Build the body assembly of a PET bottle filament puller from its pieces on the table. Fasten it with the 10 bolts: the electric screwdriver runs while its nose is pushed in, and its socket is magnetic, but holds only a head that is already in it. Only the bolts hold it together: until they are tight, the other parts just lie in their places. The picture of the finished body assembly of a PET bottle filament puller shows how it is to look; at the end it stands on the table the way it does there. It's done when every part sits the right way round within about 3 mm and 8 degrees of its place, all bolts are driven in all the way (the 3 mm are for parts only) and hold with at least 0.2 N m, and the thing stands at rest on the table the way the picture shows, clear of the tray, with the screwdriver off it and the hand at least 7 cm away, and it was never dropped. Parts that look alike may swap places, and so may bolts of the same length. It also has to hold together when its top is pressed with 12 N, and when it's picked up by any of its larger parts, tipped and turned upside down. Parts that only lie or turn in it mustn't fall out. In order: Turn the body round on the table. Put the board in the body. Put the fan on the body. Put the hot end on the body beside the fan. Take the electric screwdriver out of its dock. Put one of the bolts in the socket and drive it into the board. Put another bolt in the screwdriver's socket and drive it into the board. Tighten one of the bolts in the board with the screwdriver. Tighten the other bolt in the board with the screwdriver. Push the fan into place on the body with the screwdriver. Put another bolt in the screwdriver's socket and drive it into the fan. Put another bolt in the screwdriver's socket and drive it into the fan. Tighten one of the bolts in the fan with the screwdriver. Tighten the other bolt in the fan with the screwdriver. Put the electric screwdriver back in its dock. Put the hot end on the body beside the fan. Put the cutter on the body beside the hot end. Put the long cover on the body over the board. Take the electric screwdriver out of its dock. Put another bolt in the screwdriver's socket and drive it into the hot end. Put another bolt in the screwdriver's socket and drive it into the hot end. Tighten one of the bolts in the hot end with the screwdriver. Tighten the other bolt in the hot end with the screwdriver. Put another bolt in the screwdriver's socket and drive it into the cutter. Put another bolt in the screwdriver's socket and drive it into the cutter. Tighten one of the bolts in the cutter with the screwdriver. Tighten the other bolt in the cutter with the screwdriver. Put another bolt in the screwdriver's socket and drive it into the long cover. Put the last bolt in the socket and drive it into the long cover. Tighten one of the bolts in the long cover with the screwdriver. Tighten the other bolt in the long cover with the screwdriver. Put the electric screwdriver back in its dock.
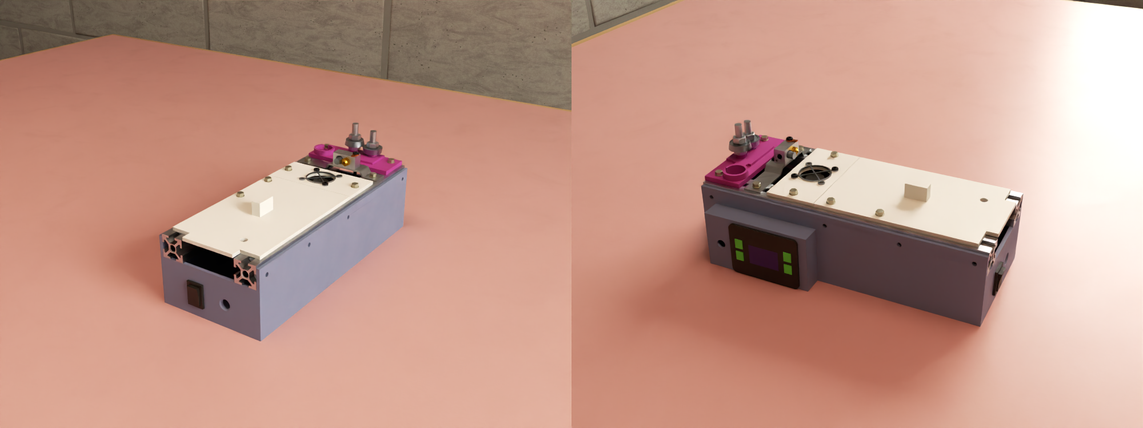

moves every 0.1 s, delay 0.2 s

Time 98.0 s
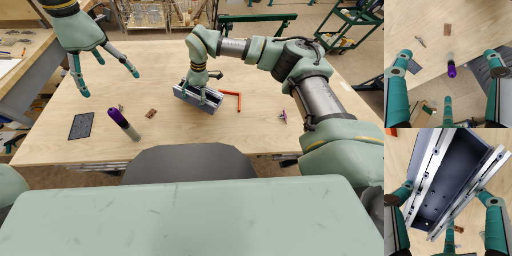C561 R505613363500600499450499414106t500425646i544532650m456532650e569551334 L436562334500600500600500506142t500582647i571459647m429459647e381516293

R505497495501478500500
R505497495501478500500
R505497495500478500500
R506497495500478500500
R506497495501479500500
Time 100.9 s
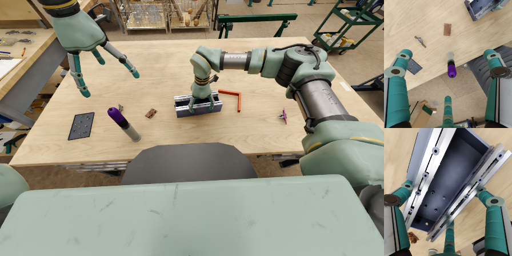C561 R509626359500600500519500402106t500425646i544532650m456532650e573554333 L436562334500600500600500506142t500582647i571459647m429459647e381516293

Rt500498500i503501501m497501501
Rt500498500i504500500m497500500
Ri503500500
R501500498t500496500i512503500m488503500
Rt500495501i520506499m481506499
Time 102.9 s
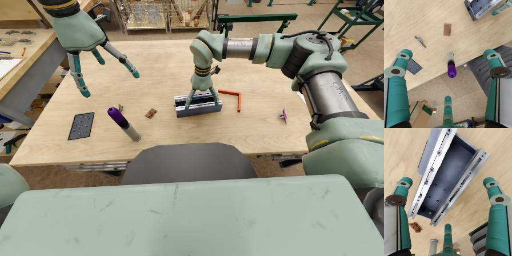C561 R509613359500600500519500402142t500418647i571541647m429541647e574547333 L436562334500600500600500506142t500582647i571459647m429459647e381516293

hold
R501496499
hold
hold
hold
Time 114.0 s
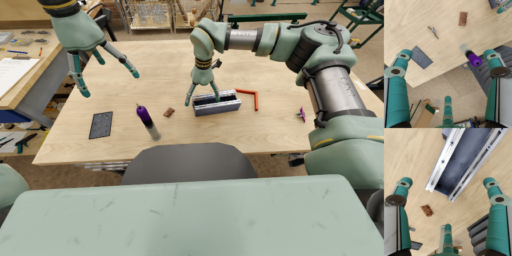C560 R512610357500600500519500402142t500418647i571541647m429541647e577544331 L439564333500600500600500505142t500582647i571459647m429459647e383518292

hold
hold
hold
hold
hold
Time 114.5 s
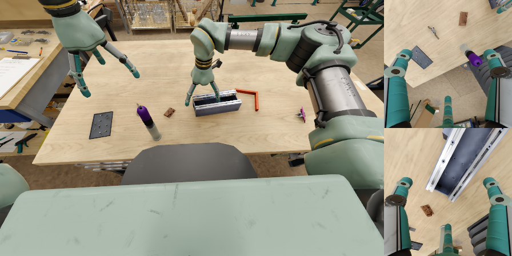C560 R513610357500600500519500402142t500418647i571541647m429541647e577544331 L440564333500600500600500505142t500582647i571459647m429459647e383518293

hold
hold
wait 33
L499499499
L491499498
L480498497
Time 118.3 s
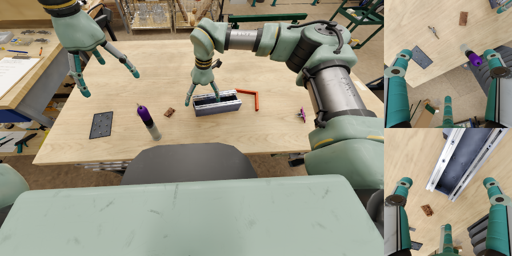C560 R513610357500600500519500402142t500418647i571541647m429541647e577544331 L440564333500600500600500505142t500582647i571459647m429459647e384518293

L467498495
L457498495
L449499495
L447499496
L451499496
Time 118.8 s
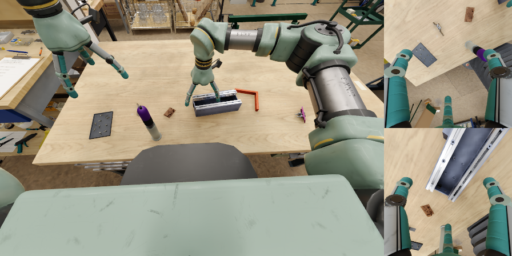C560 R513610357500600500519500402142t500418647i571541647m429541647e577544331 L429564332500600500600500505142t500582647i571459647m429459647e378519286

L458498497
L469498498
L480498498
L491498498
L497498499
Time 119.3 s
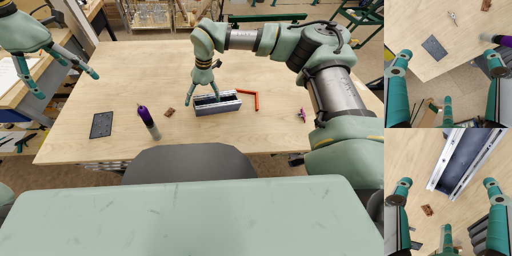C560 R513610358500600500519500402142t500418647i571541647m429541647e578544331 L408564331501600500600499505142t500582647i571459647m429459647e370521274

hold
L501499499
hold
hold
hold
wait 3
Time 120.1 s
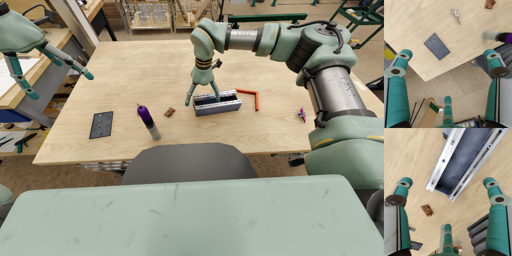C560 R513610358500600500519500402142t500418647i571541647m429541647e578544331 L405564331500600500600500505142t500582647i571459647m429459647e369522272

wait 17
R501499499500499500500t500503500i497498500m503498500
R497500498500494500500t500512500i490494500m510494500
R491502496500487500500m510494500
R483504494500477499500t500510499i491495499m510494499
R477506493501470499500t500507499i491495499m510494499
R473507492501463499500t500506500i491495500m510494500
R471509491500460499500t500506500i490494500m511494500
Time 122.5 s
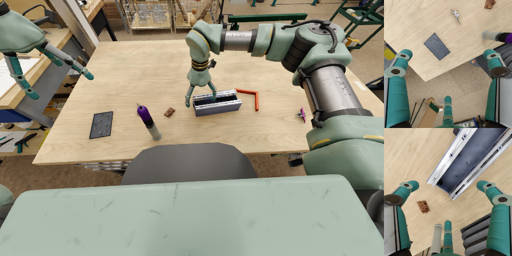C560 R507612356501600500542499409117t500432646i557533647m443533646e572544332 L405564331500600500600500505142t500582647i571459647m429459647e369522272

R470509491500458498500t500506500i489494500m510494500
R470510491500457498500t500507500i491495500m505497500
R470510491499457498500t500508500i496497500m504498500
R470510491499457498500t500509500i498498500
R470510491499457498500t500499500i496498500m504498500
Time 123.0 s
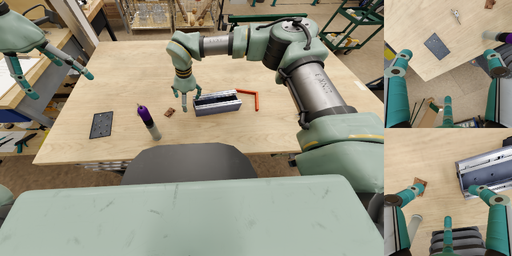C560 R495616353504600501586497448092t500441647i545526647m455526646e561543333 L405564331500600500600500505142t500582647i571459647m429459647e369522272

R470509492499458498500t500507500i484491498m515491498
R473508492499462499500t500519498i473484493m527484493
R476506493499467499500t500528495i470483490m530482490
R483505494499474499500t500497500i513507502m488507502
R488503495499482499500
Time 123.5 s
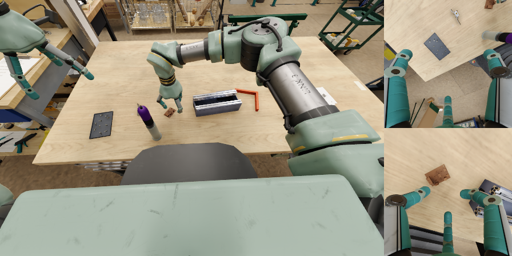C560 R481621350506600502599494511051t500458646i525514643m474515643e545543332 L405564331500600500600500505142t500582647i571459647m429459647e370522272

R494500497499490500500
R498499498500496500500
Rt500499500
hold
hold
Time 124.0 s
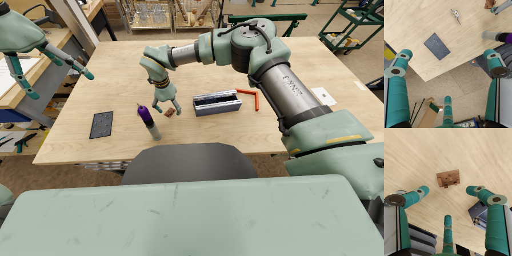C560 R477622348507600502594493532083t500450646i543524647m457525647e539543331 L405564331500600500600500505142t500582647i571459647m429459647e370522273

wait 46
Rt500501500i499500500m501500500
R502503499t500504500i495498500m505497500
R502510500500499500500t500513498i483491497m517490497
R503518499t500521496i475485493m525485493
R502523498t500529492i466480486m533481486
R502522498500499501500t500495502i508504502m492505502
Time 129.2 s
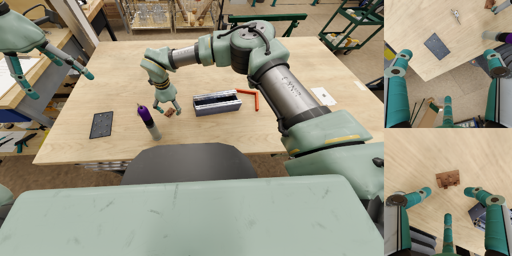C560 R477624349507600502594493532064t500458646i534520646m467519645e539544331 L405564331500600500600500505142t500582647i571459647m429459647e370522273

R502518499
R502513500m478513508
R502511500i510506502
R502508500
hold
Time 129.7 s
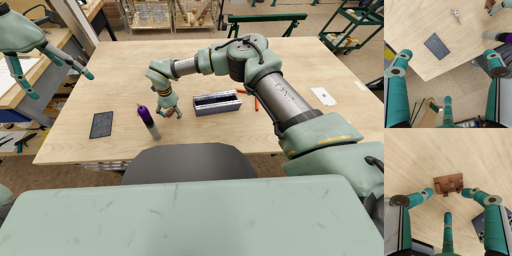C560 R478634348506600502594493533067t500458647i536520646m464521647e539551331 L405564331500600500600500505142t500582647i571459647m429459647e370522272

hold
R501499499
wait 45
R501498498
hold
R501499498
hold
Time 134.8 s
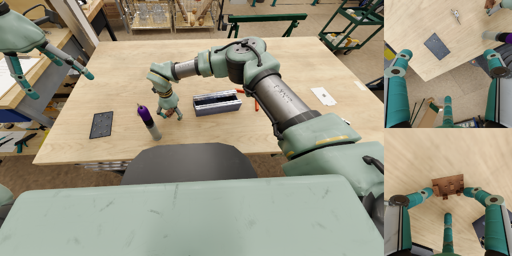C560 R478635349506600502594493533069t500457647i537521647m463521647e539552331 L405564331500600500600500505142t500582647i571459647m429459647e370522272

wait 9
Rt500501500i499500500m501499500
Rt500503499i497498499m503498499
hold
Ri497498500m503498500
Rt500502500i498499500m502499500
Ri498499500m502499500
Rt500502500i498499500m502499500
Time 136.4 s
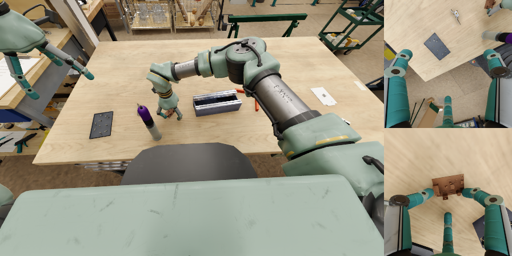C560 R478636348506600502594493533063t500460646i534519646m466519646e539552331 L405564331500600500600500505142t500582647i571459647m429459647e370522272

Rt500502500
Ri498498500
Rt500502500i497498500m501499500
Rm501499500
Rt500502500
Rm501500500
Rm501500500
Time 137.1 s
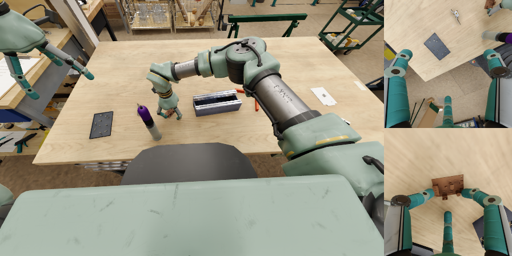C560 R478635348506600502594493533059t500462646i533519647m469518646e539552331 L405564331500600500600500505142t500582647i571459647m429459647e370522272

hold
hold
hold
hold
Ri497497499
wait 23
R502496498
R502488498
R502478498
R503467499500501500500e504482501
R509461499500504500500
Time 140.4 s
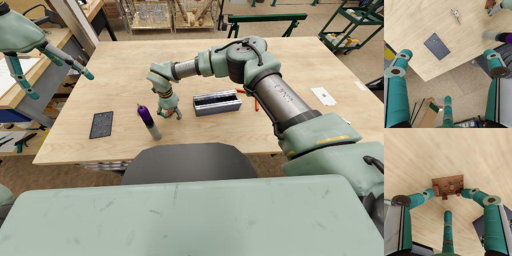C560 R478634348506600502594493533058t500462646i533519647m470518646e539551331 L405564331500600500600500505142t500582647i571459647m429459647e370522272

R522462503500510500500i498497500
R535470504500517500500
R543479505500521500500t500503500
R545485504500522500500i498497499
R545489504500522500500
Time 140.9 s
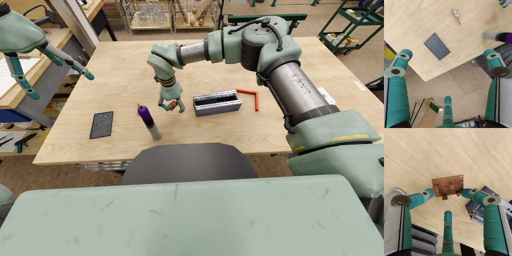C560 R485620349507600502597493523058t500462646i533519647m470518646e547542333 L405564331500600500600500505142t500582647i571459647m429459647e370522273

R544490504500522500500
R544491504500523500500t500502499i497497499
R545491504500523500500
R545493505499522500500
R544494506499521500500
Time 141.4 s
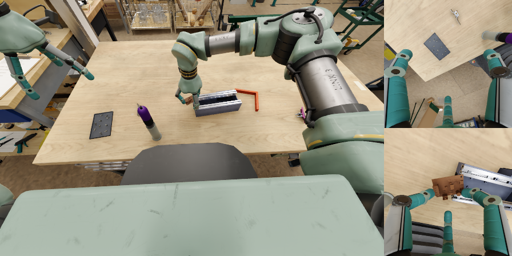C560 R504615352506600500599494488058t500463647i533519647m470518646e566538332 L405564331500600500600500505142t500582647i571459647m429459647e369522272

R539497506500519500500
R531500504500516499500
R519506502500510499500
R509510500500505499500
R503509500
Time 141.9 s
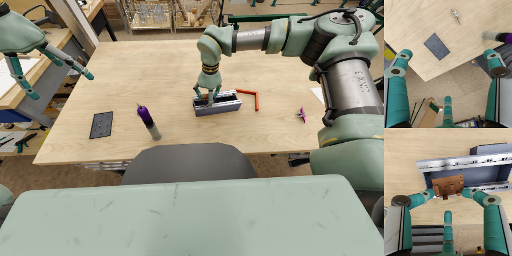C560 R522613354506600497590494457058t500462646i533519647m470518646e582538329 L405564331500600500600500505142t500582647i571459647m429459647e369522272

R502504499
Rt500501500
hold
hold
Rt500502500
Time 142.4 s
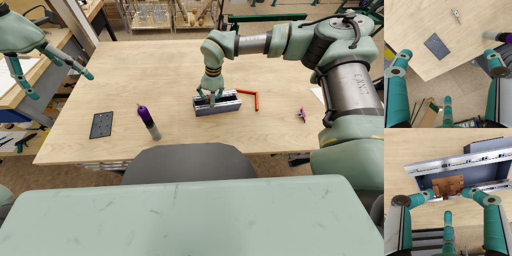C560 R525616355506600497588493453058t500462646i533519647m470518646e584540329 L405564331500600500600500505142t500582647i571459647m429459647e369522272

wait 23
Ri497498499
hold
hold
hold
hold
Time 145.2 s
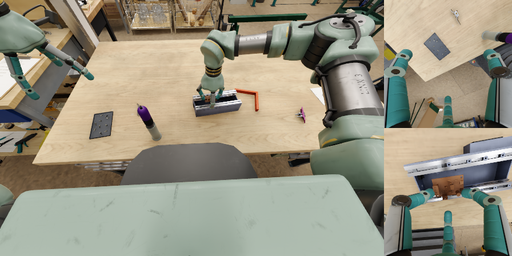C560 R525616355506600497588493453058t500462647i533520647m470518646e584540329 L405564331500600500600500505142t500582647i571459647m429459647e369522272

R501500499
R501505501
R501512502500499500500i498497500
R502517502
R502520500
R501521499i497497499
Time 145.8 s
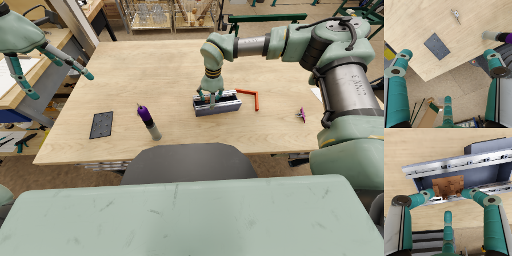C560 R525619355507600497588493454058t500462647i533520647m470518646e583541329 L405564331500600500600500505142t500582647i571459647m429459647e369522272

R500521498
R501519498
R501517498i498497499
R502514497
R501511497
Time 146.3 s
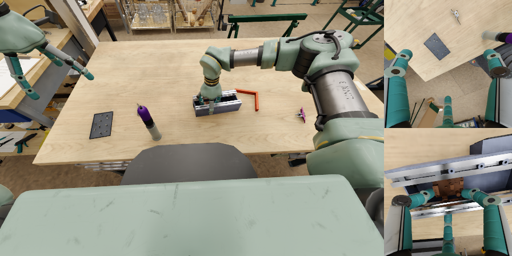C560 R525629355507600497588493454058t500462647i533520647m470518646e582548330 L405564331500600500600500505142t500582647i571459647m429459647e369522272

R501508498
R501506498
R501503499
hold
Ri497498500
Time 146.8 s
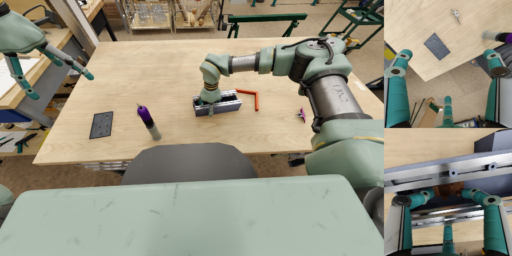C560 R525633355507600497588493454058t500462647i533520646m470518646e582551330 L405564331500600500600500505142t500582647i571459647m429459647e369522272

hold
hold
hold
Ri498497500
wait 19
R501500499500499501500
R501500499500498501500
R501500499500497500500
hold
hold
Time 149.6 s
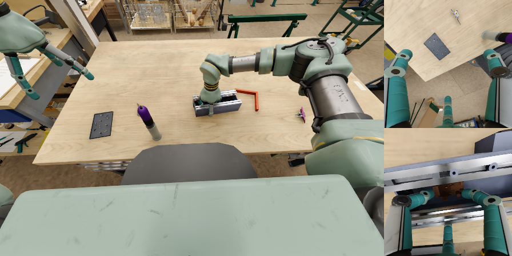C560 R525633355507600498589493455058t500462647i532520646m470518646e582551330 L405564331500600500600500505142t500582647i571459647m429459647e369522273

hold
R501499499
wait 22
Rt500501500i499498500
R501499499t500501500i500499500
R501498499t500499500i501501500m499501500
R501497499t500498500i502501500m498501500
Rt500499500i501500500m499501500
R502497499t500497500i503501500m496502500
R502494499i502500500m496502500
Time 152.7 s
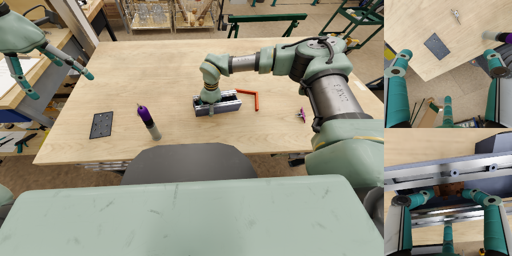C560 R525633355507600498590493457061t500461647i533521647m469518646e582551330 L405564331500600500600500505142t500582647i571459647m429459647e369522272

R501489499i502500500e502499500
R500482499 Le501500503
R501475499
R501466501
R501467499
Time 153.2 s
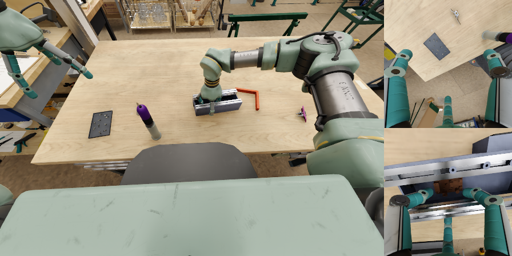C560 R525625355507600498590493457066t500459647i535521647m465520646e583545330 L405562331500600500600500505142t500582647i571459647m429459647e369520272

R500467499
R501472499
R501480500
R501489500
R501495499
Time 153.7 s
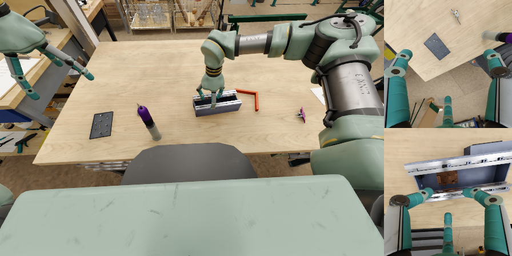C560 R525615355507600498590493457066t500459647i535521647m465520646e584540329 L405565331500600500600500505142t500582647i571459647m429459647e369522272

hold
hold
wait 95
B500497500
B500488500
B500474500
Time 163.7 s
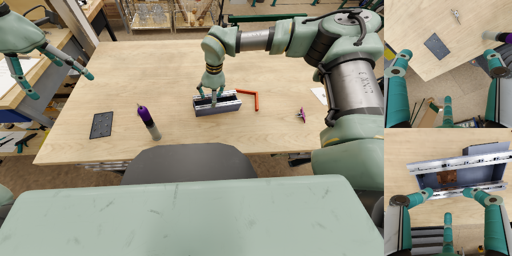C560 R525614355507600498590493457066t500459647i535521647m465520646e584538329 L405564331500600500600500505142t500582647i571459647m429459647e369522272

R505500499500500501500 B500460500
B500449499
B500442499
B500439500
B500441500
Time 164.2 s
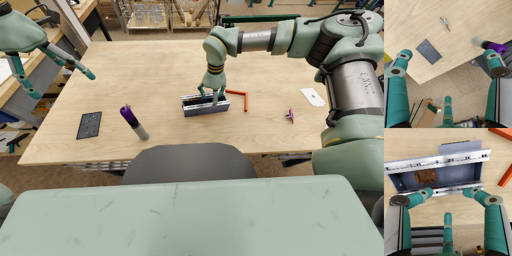C559 R526614351507600498590493457066t500459647i535521647m465520646e583538325 L406564327500600500600500506142t500582647i571459647m429459647e368522268

B500446500
B500456499
B500468499
B500482500
R496498499
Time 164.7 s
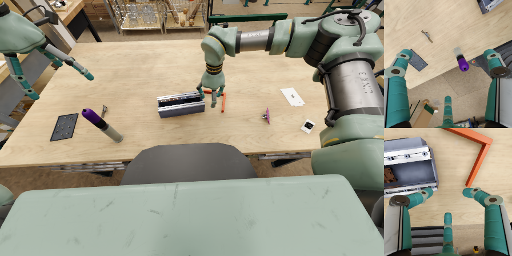C561 R524614353506600497590493456066t500459647i535521647m465520646e580539326 L404565330499600500600501505142t500582647i571459647m429459647e365523271

hold
hold
hold
hold
hold
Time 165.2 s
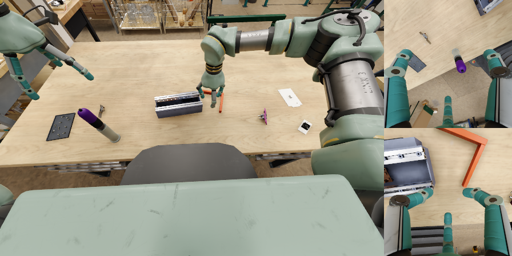C561 R522615355507600497590493456066t500459647i535521647m465520646e581539328 L401566331500600500600500505142t500582647i571459647m429459647e366523272

hold
hold
hold
hold
hold
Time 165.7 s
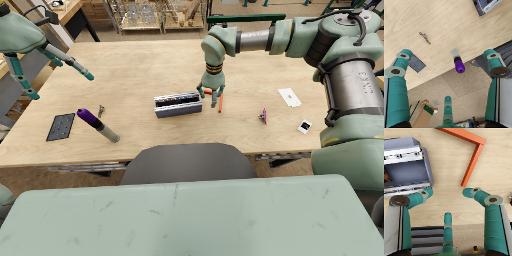C561 R522615355507600497590493456066t500459647i535521647m465520646e580539328 L401566331500600500600500505142t500582647i571459647m429459647e365523272

hold
hold
hold
hold
hold
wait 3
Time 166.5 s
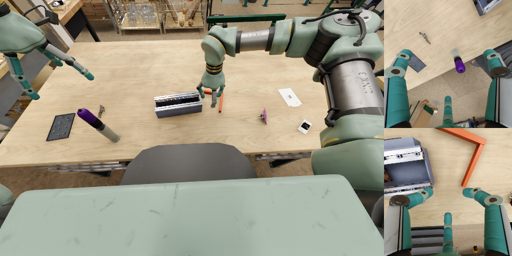C561 R522615355507600497590493456066t500459647i535521647m465520646e581539328 L401566331500600500600500505142t500582647i571459647m429459647e366523272

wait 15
R503499499i501500500m499501501
R512499498499501499500
R524500496499502499500t500499500m499501500
R538500494498503498500
R549500492497504497500i501501500m499500500
R556500490496505496500t500499500
R560500489496505496500
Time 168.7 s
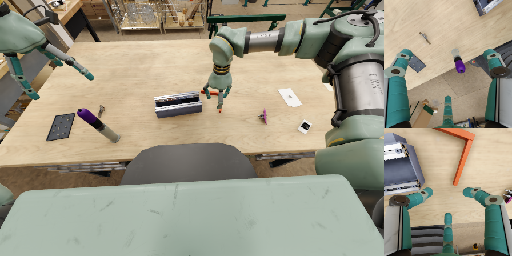C561 R531615354508600496588490454068t500458647i536521647m464521646e586539326 L402566331500600500600500505142t500582647i571459647m429459647e366523272

R561499491496505496500
R561499492497505496500
R561499492497505496500
R561500491496505495500
R562500491496506495500
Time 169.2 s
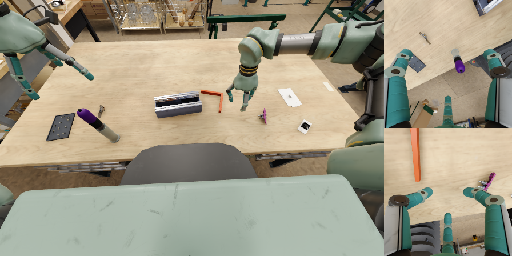C561 R558616350514598489584483448070t500457647i537522647m463521647e603537317 L401566331500600500600500505142t500582647i571459647m429459647e365523272

R562500491496506495500
R561500492497505495500
R560499492497505495500
R560499491497505495500
R561499490497505495500
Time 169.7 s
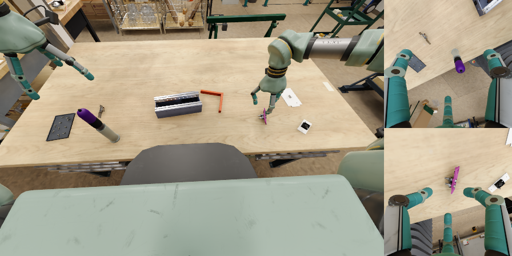C561 R586616346519596482577474442070t500457647i537522647m463521647e616536306 L401566331500600500600500505142t500582647i571459647m429459647e365523272

R562501490497505495500e516505482
R561502492497505495500
R561503492497505494500e512510486
R560501492497505494500e511512488
R554500491497504495500
